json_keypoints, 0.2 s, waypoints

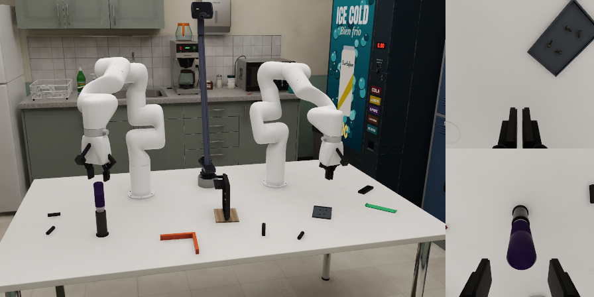R 429 -490 244, 0 0 -100, -55 -83 0, 60. L 343 478 143, 0 -1 -100, 20 -98 1, 5. Camera 1999 -380 785, -94 21 -28, 22 98 0
{"right": {"points": [429.6, -489.7, 364.1, 451.6, -456.5, 244.0, 407.4, -523.2, 244.2]}, "left": {"points": [343.0, 478.7, 262.9, 345.3, 465.7, 143.0, 340.3, 490.4, 142.8]}}

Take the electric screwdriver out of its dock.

{"right": {"points": [429.6, -489.8, 364.1, 451.6, -456.6, 244.0, 407.4, -523.3, 244.2]}, "left": {"points": [326.6, 517.2, 256.6, 333.3, 505.1, 136.6, 319.9, 529.2, 136.6]}}
